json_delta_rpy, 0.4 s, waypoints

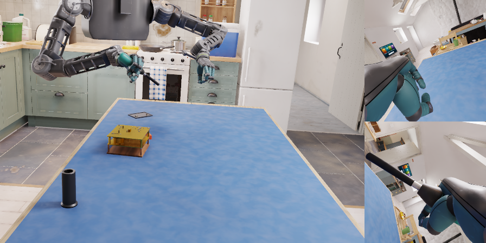R 571 -133 307, 76 -29 -58, 64 47 60, 0, tips 13 33 123, 19 38 120, 6 42 77, -10 38 74. L 551 203 262, 33 -25 -91, -93 11 -36, 4, tips 17 -33 107, 18 -61 108, 7 -44 75, -10 -40 66. Base. Camera 1931 -724 567, -82 50 -28, 50 86 6

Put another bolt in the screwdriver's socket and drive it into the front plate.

{"right": {"position": {"x": -0.1, "y": 0.1, "z": 0.7}, "rotation": {"roll": 0.1, "pitch": 0.3, "yaw": 0.0}, "thumb": {"thumb_x": 16.9, "thumb_y": 37.0, "thumb_z": -19.1}, "index": {"index_x": 5.0, "index_y": -22.3, "index_z": -16.0}, "middle": {"middle_x": 0.3, "middle_y": 0.5, "middle_z": -4.7}, "ring": {"ring_x": -0.1, "ring_y": 2.1, "ring_z": -7.8}}, "left": {"position": {"x": 0.3, "y": 0.0, "z": 0.1}, "rotation": {"roll": 0.0, "pitch": 0.0, "yaw": -0.1}, "thumb": {"thumb_x": 0.1, "thumb_y": 0.0, "thumb_z": 0.1}, "index": {"index_x": -0.4, "index_y": -0.1, "index_z": -0.1}, "middle": {"middle_x": 0.0, "middle_y": 0.0, "middle_z": 0.1}, "ring": {"ring_x": 0.0, "ring_y": -0.6, "ring_z": -0.7}}, "base": {"forward": 7.5, "left": -4.5, "turn_left": 2.6}}
